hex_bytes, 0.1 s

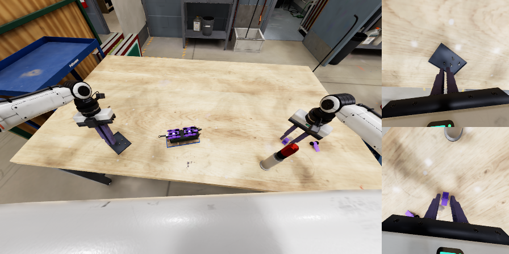R 481 564 300, 0 100 0, -63 0 78, 32. L -379 540 281, 4 96 -27, 99 0 13, 8. Base. Head -2 56. Camera 583, 0 83 56, 100 0 0

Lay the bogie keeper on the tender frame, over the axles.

800800800800800800E97800800800800800800EDF800800800800800
